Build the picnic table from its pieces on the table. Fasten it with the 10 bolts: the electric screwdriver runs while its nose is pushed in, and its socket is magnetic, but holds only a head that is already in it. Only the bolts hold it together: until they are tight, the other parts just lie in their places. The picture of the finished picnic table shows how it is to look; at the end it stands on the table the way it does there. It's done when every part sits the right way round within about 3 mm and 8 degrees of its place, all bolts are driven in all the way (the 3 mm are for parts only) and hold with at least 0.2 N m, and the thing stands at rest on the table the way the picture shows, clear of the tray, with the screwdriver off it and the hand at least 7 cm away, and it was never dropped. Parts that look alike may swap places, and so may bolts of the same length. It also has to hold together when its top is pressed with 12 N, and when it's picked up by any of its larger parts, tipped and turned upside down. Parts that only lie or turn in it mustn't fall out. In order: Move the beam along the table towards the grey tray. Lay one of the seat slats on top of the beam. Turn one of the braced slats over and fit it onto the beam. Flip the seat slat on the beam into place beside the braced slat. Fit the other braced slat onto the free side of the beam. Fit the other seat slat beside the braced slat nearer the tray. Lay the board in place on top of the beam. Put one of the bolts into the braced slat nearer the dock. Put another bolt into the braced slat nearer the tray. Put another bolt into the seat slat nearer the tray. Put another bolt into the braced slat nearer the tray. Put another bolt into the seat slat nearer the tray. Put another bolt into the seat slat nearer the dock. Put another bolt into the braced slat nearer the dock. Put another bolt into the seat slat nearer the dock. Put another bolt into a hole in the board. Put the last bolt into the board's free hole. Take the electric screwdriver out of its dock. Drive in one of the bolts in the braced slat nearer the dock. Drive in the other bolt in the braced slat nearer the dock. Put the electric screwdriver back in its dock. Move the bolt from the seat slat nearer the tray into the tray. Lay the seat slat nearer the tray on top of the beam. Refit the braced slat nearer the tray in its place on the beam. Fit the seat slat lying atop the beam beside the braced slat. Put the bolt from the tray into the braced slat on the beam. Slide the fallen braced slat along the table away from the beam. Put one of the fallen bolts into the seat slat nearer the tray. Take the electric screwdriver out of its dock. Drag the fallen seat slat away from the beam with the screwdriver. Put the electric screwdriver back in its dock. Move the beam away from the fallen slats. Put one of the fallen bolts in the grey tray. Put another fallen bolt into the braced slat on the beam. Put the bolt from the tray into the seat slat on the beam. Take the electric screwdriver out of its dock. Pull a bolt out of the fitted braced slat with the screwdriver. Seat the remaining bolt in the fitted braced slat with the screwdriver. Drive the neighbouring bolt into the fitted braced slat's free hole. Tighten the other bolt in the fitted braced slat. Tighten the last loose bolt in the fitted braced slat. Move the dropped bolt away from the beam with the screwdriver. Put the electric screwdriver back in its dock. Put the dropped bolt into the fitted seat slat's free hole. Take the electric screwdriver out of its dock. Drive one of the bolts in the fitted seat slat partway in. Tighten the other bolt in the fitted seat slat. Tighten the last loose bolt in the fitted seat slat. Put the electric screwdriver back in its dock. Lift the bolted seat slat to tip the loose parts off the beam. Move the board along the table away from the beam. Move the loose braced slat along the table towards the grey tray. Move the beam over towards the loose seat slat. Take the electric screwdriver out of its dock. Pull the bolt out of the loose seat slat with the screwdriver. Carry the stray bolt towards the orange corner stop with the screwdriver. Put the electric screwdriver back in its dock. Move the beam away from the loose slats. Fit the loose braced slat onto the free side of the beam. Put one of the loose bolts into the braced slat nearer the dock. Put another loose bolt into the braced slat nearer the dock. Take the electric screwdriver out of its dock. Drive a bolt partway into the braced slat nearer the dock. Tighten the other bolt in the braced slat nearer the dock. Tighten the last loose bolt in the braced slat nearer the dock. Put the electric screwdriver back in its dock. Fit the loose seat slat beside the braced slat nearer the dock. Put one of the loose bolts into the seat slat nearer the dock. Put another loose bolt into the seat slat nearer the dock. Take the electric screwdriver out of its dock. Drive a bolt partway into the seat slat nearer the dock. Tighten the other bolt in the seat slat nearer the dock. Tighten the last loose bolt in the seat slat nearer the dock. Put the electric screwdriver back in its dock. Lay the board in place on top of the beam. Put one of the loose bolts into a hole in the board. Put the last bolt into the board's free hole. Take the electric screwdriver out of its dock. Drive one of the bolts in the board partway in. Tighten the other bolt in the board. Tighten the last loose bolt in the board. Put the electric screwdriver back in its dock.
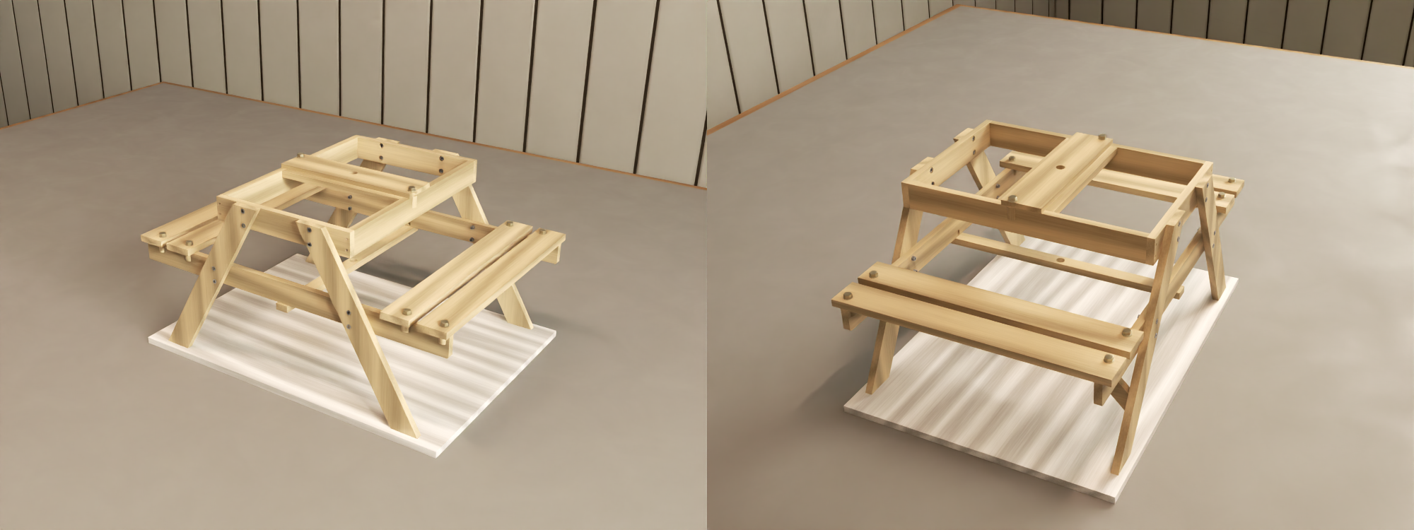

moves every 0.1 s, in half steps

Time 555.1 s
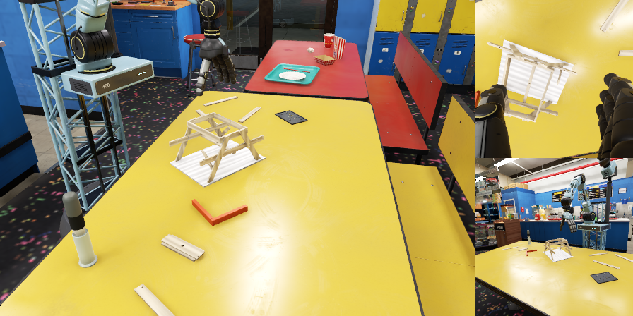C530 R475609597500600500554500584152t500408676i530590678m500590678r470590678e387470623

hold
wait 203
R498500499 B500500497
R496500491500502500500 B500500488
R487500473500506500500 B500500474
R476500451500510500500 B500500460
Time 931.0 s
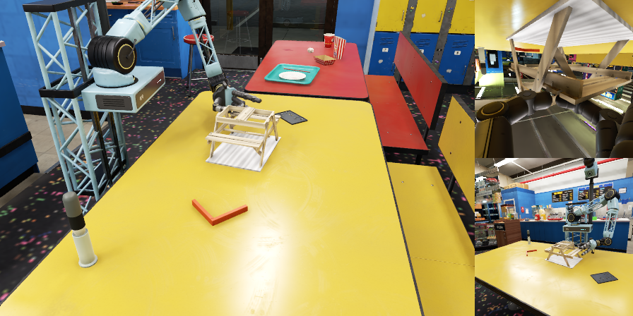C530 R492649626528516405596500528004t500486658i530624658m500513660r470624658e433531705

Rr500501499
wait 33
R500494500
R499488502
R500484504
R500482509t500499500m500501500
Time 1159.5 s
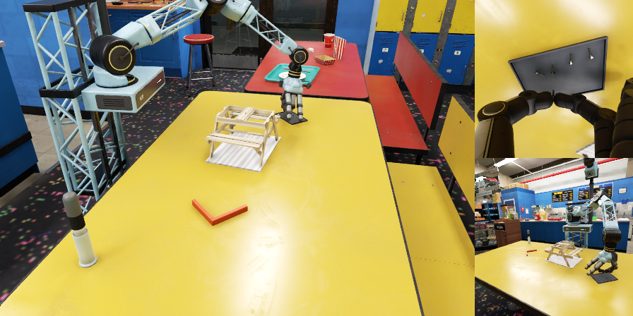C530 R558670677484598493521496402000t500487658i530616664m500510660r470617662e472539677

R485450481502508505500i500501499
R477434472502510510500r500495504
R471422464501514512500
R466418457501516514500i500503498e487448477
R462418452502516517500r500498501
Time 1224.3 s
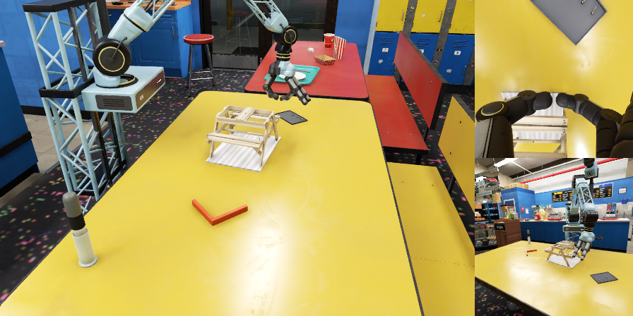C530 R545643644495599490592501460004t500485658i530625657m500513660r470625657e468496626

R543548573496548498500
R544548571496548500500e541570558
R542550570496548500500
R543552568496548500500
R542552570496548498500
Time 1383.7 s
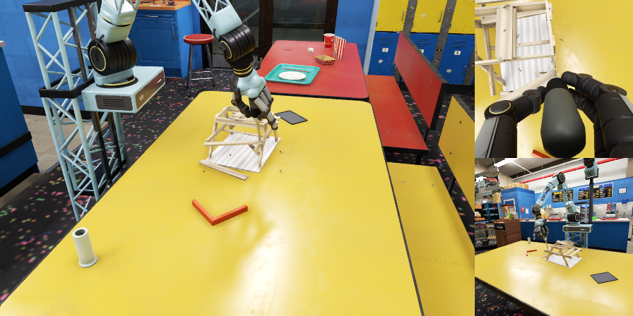C530 R511620547520593531585499448024t500480675i530520677m500527678r470595676e429472568

hold
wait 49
Ri500480491
hold
hold
Ri500480492
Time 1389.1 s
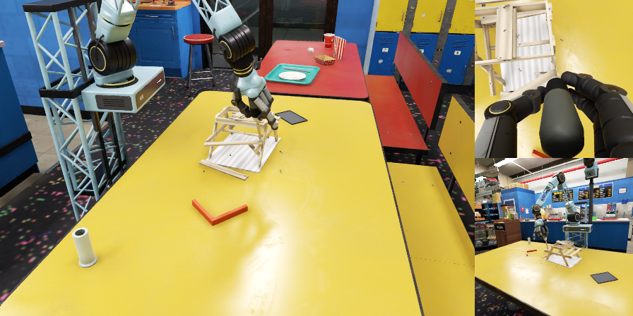C530 R511620547520593531585499448024t500479675i530520677m500527678r470595676e429472568

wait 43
Ri500481492
hold
hold
hold
hold
hold
hold
hold
hold
hold
hold
hold
hold
hold
hold
hold
hold
hold
hold
hold
hold
hold
hold
hold
hold
hold
hold
hold
Rm500478492
hold
hold
hold
hold
hold
hold
hold
hold
hold
hold
hold
hold
hold
hold
hold
hold
Ri500481493
hold
hold
hold
hold
hold
hold
hold
hold
hold
Ri500481492
hold
hold
hold
hold
hold
hold
hold
hold
hold
hold
hold
hold
hold
hold
hold
hold
hold
hold
hold
hold
hold
hold
hold
hold
hold
hold
hold
hold
hold
hold
hold
hold
hold
hold
R498494499
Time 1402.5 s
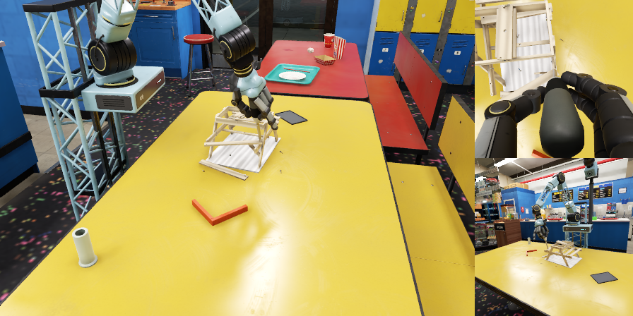C530 R511619547520593531585499448024t500479675i530520677m500527678r470595676e429472568

R498490499
R499482502497500501500
R501474503496500503500
R503468506489500508500
R506464510480498512500
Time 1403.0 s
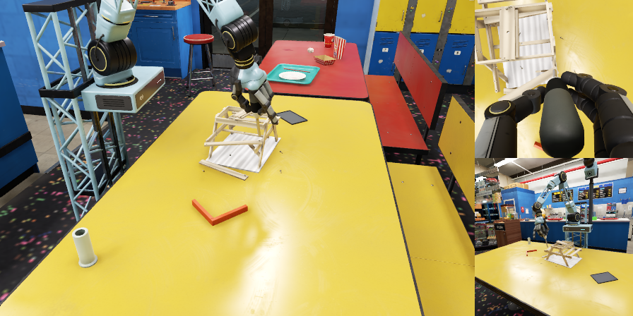C530 R512614548516595525585500448024t500479675i530520677m500527678r470595676e427470573

R509466516472498514500e495484552
R509470516468500517500e494488545
R507478513474500515500
R509484509481500510500
hold
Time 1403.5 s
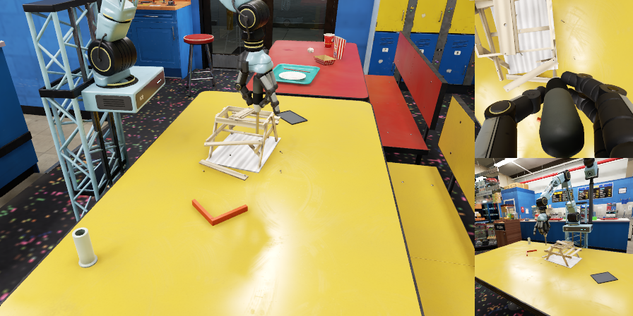C530 R513608550504600504586498448024t500479675i530520677m500527678r470595676e427468584

hold
hold
hold
hold
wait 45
R499500502
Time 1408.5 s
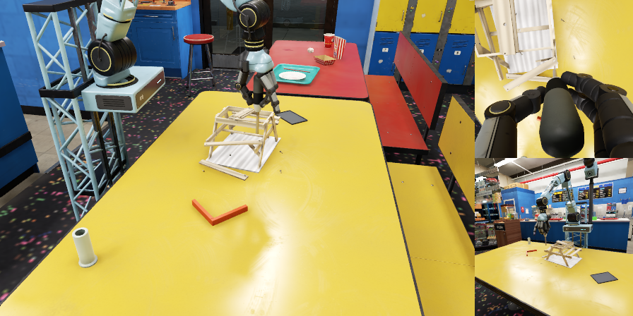C530 R513608550504600503586498448024t500479675i530520677m500527678r470595676e427468584

R501504503
R504510509
R508516515
R508520518
R508524515501500498500
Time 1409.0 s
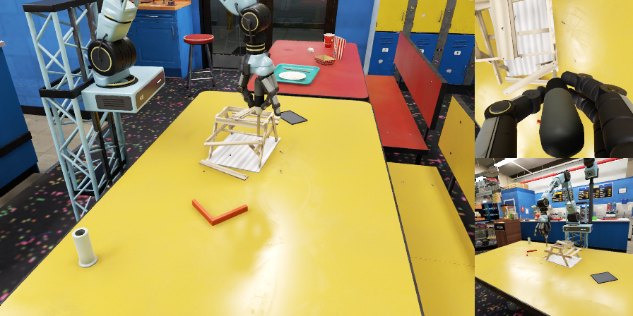C530 R515612553504600503586498448024t500479675i530520677m500527678r470595676e430469584

R506520514
R503512511
R500504509500518500500
R496502507500552500500
R495498509501576498500
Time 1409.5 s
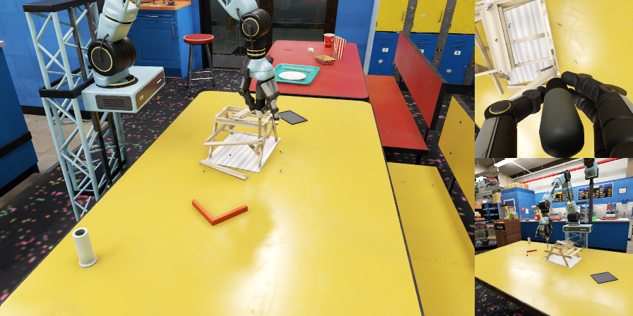C530 R516616556504600503580498439024t500479675i530520677m500527678r470595676e432470586

R497496510501582498500
R500496509500582500500
R500498509500582500500
R500498509500582500500
R500498509500582500500
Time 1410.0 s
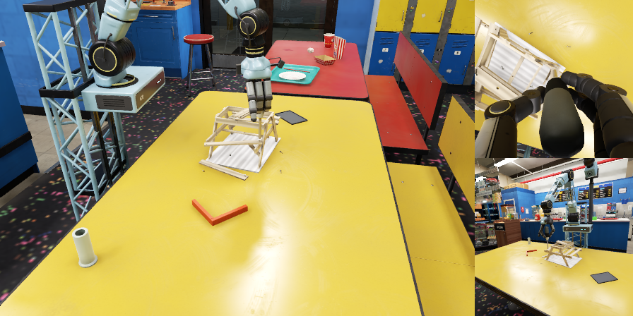C530 R515616558506600499514498401024t500479675i530520677m500527678r470595676e433469594

R504500509499584502500
R506498510499584502500
R507496508500582500500
R507496504498584499500
R510498503498584499500
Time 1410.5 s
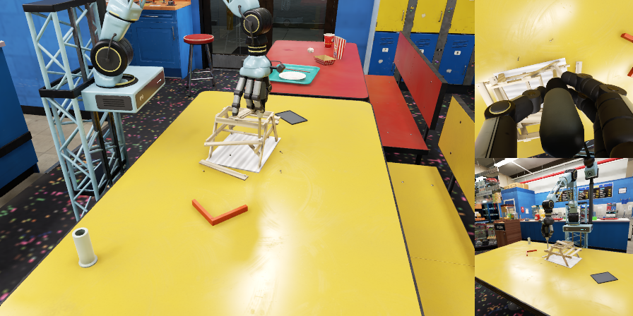C530 R517616560503600495433498426024t500479675i530520677m500527678r470595676e437471604

R509498505500584500500
R508498502500586500500
R509500500500588500500e527516530
R510498498499586502500
R508498498499586502500
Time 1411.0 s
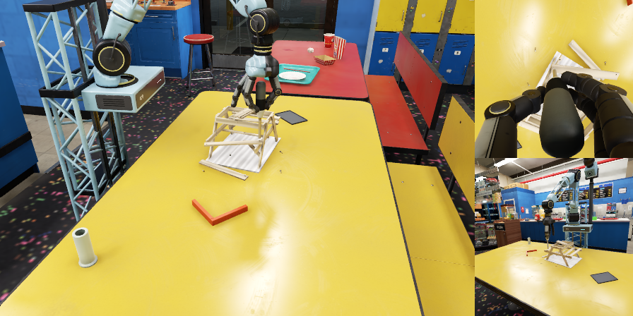C530 R519616561498600495401498490024t500479675i530520677m500527678r470595676e444475613

R508498498498580499500
R505498496498550499500
hold
hold
hold
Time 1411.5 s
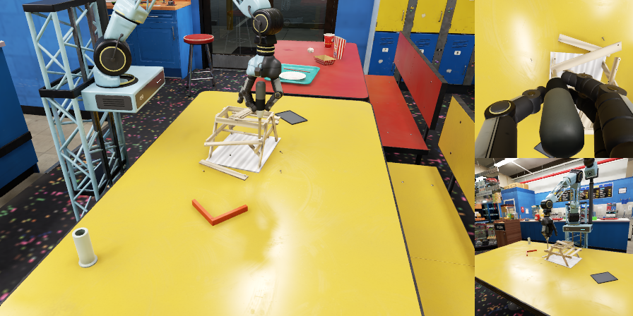C530 R520616560496600496407498536024t500479675i530520677m500527678r470595676e448477617

R499498502
hold
hold
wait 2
R500498500500502500500
hold
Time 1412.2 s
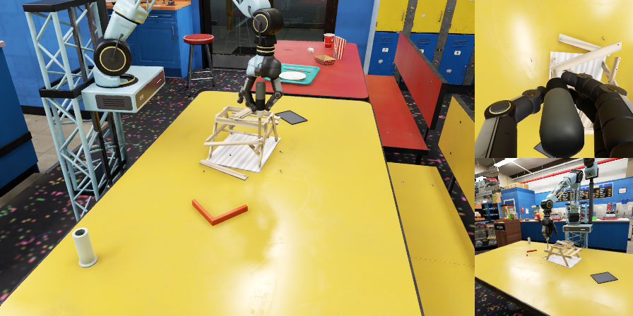C530 R520616560496600496407498536024t500479675i530520677m500527678r470595676e448477618

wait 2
R500500500
R501506498
R501508498e512510507
R501504498
hold
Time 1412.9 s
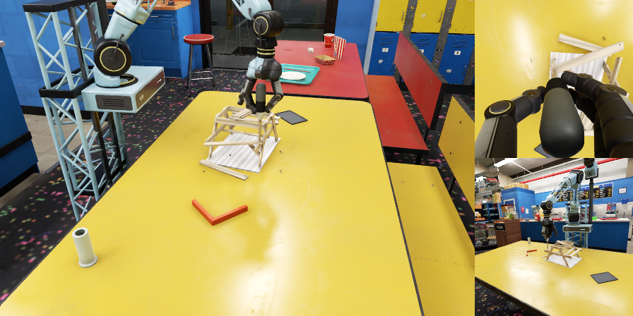C530 R520618560496600496407498536024t500479675i530520677m500527678r470595676e449479619

hold
hold
hold
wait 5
R499498502
hold
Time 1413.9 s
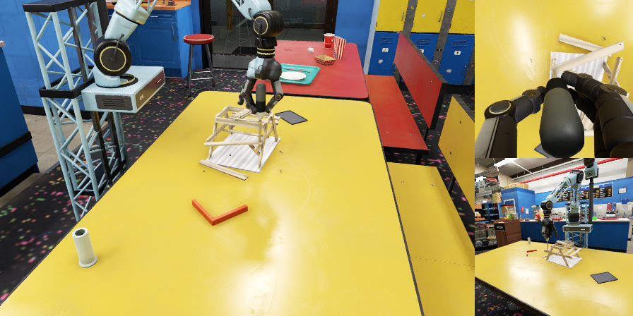C530 R520618560496600496407498536024t500479675i530520677m500527678r470595676e449479619

hold
hold
hold
hold
hold
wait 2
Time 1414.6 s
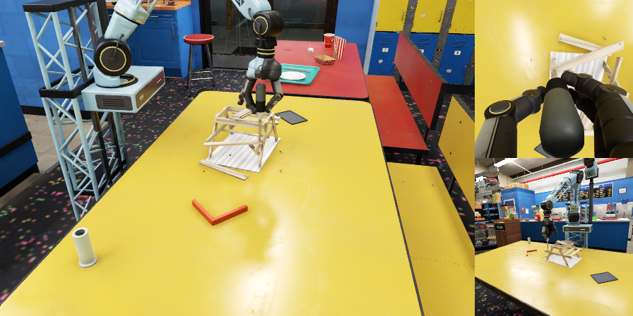C530 R520618560496600496407498536024t500479675i530520677m500527678r470595676e449479619

hold
hold
R500500500
R498502499
R498504499
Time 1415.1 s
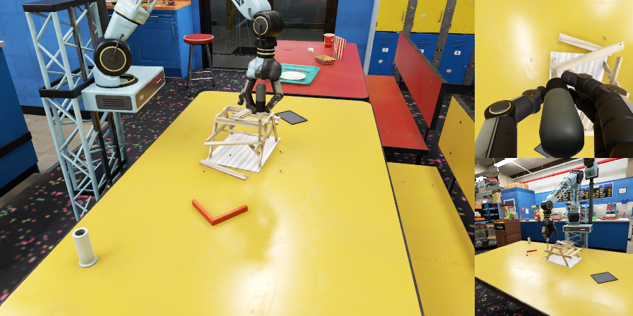C530 R520618560496600496407498536024t500479675i530520677m500527677r470595676e449479619

R500504500
Rt500523490
hold
hold
hold
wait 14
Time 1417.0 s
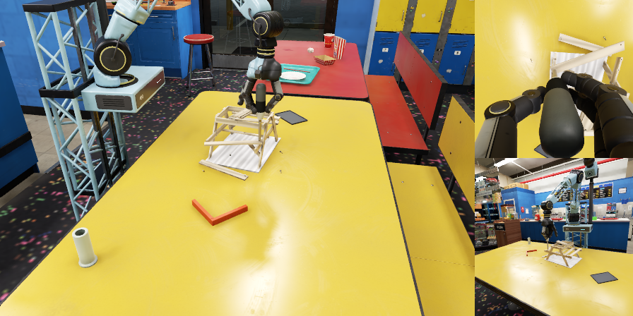C530 R520618560496600496407498536024t500479675i530520677m500527677r470595676e450479619

hold
hold
hold
hold
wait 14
R500502500500496500500
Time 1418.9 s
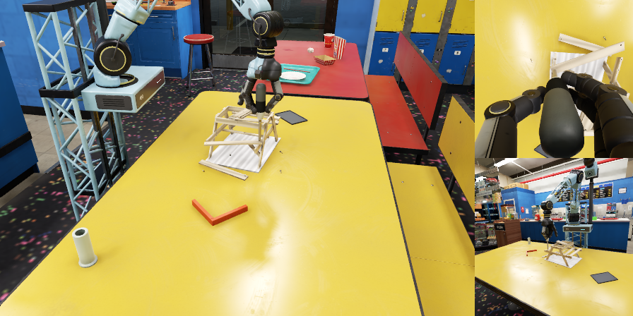C530 R520618560496600496407498536024t500479675i530520677m500527677r470595676e450479619

R497502501500482500500
R496502503500470500500
R495502502500464500500
R495502502502462501500
R497502501502464501500
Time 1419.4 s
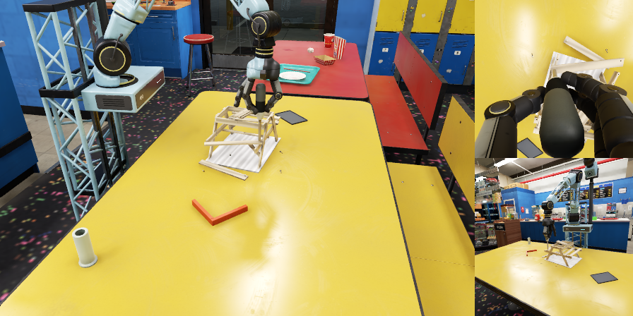C530 R519618560497600495401498511024t500479675i530520677m500527677r470595676e447477616

R496502498500464500500
R496502503500464500500
R495502502500464500500
R496502500500464500500
R496502500500466500500
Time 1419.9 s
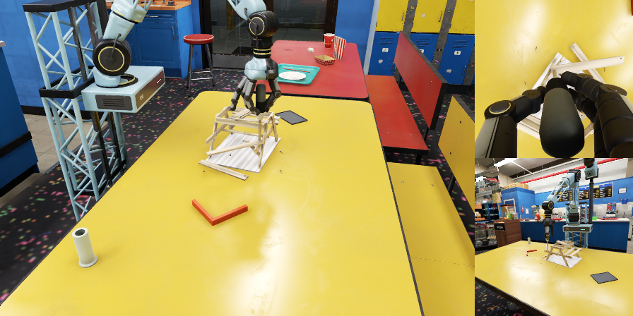C530 R519618560499600494402498480024t500479675i530520677m500527677r470595676e444475612

R496500500500466500500
R496500500500464500500
R496500500500464500500
R496498500500466500500
R496498498500466500500
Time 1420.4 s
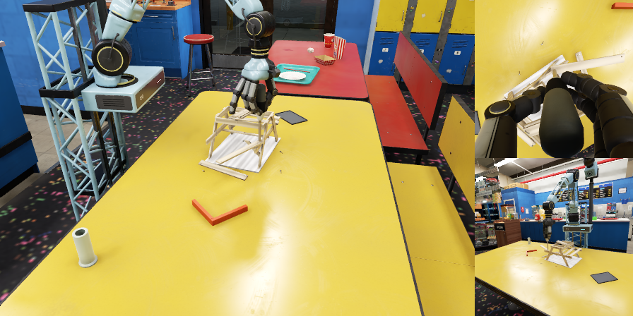C530 R518618560501600494416498446024t500479675i530520677m500527677r470595676e441473608

R496498498500464500500
R496500498500464500500
R496500498500470500500
R499500497500484500500
hold
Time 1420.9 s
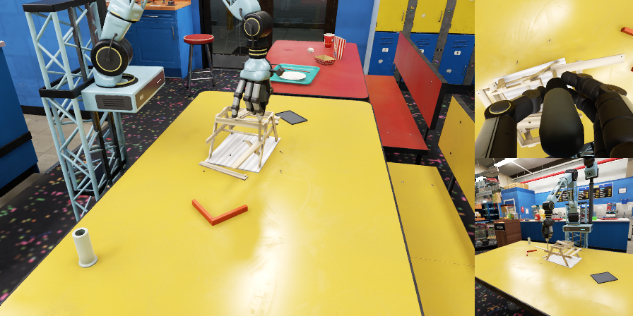C530 R517618560503600495434498425024t500479675i530520677m500527677r470595676e439472604

hold
R498500499500500500500
hold
hold
hold
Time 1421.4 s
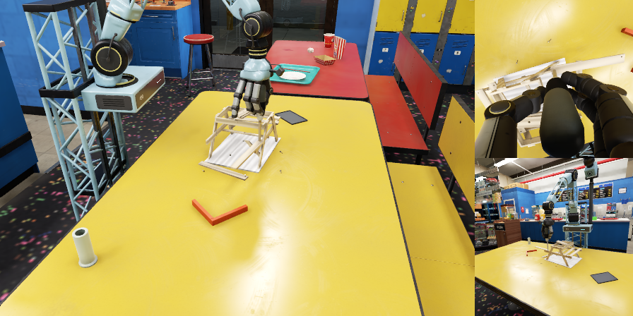C530 R517618560503600495434498425024t500479675i530520677m500527677r470595676e439472604

hold
hold
hold
hold
hold
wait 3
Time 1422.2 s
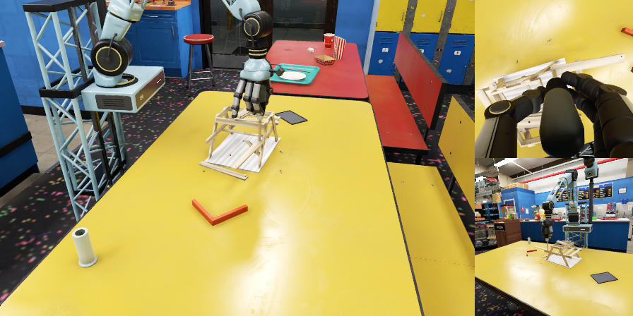C530 R517618560503600495434498425024t500479675i530520677m500527677r470595676e439472604

hold
hold
hold
hold
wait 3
Ri500481493
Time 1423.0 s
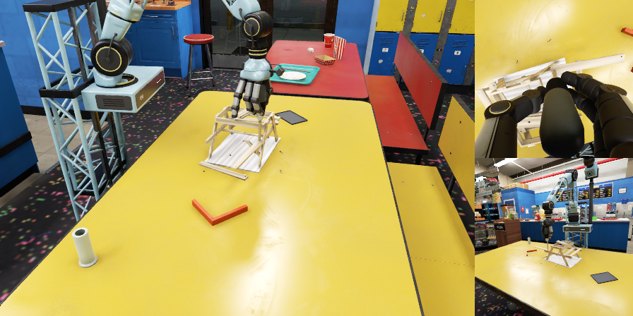C530 R517618560503600495434498425024t500479675i530520677m500527677r470595676e439472604

hold
hold
hold
hold
hold
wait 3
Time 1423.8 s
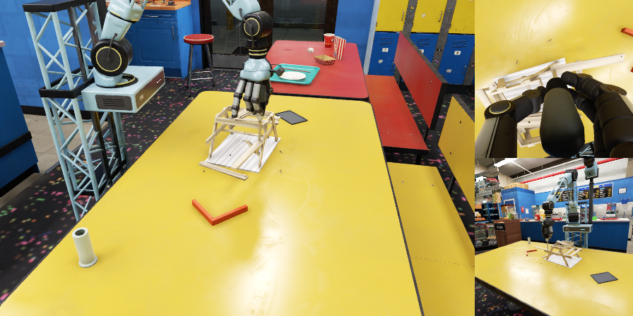C530 R517618560503600495434498425024t500479675i530520677m500527677r470595676e439472604

hold
hold
hold
hold
hold
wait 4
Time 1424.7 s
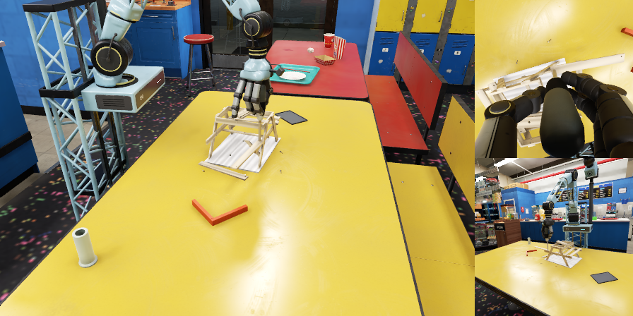C530 R517618560503600495434498425024t500479675i530520677m500527677r470595676e439472604

hold
hold
hold
hold
hold
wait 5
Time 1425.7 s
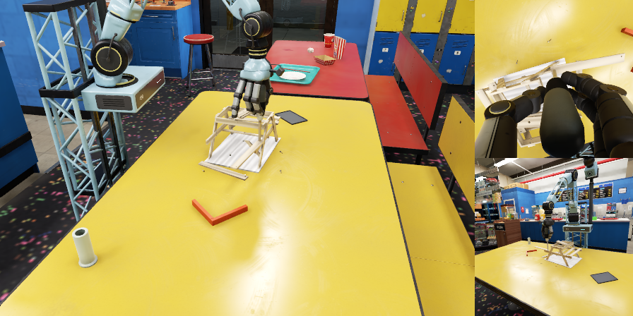C530 R517618560503600495434498425024t500479675i530520677m500527677r470595676e439472604

hold
hold
hold
R500498500
hold
R500496500
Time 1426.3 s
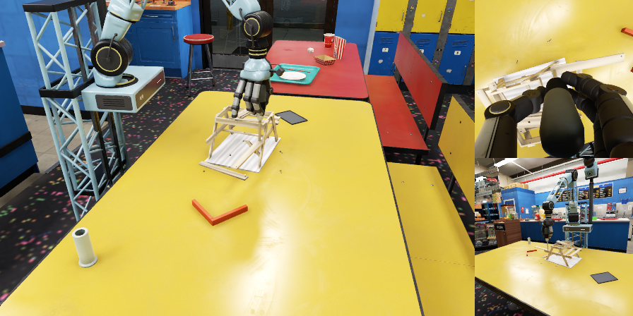C530 R517618560503600495434498425024t500479675i530520677m500527677r470595676e439472604

hold
Ri500481492
hold
hold
hold
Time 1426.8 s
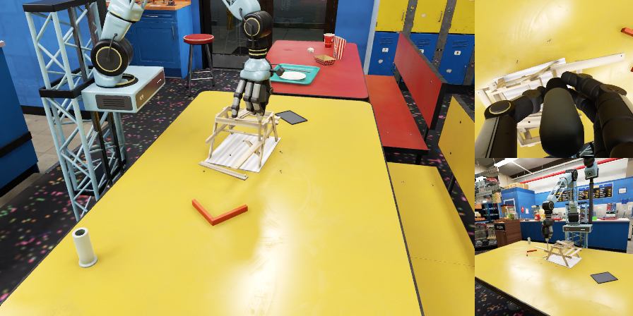C530 R517618560503600495434498425024t500479675i530520677m500527677r470595676e439472604

hold
hold
hold
hold
hold
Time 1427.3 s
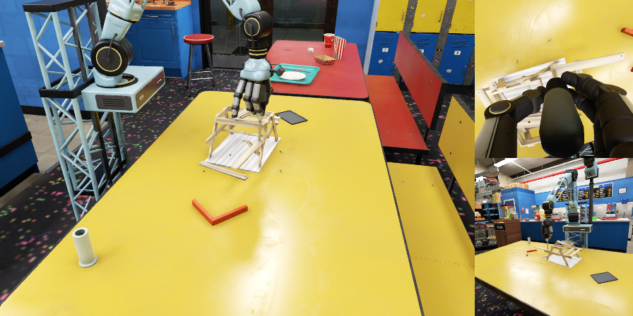C530 R517618560503600495434498425024t500479675i530520677m500527677r470595676e439472604

hold
hold
hold
hold
R499494502
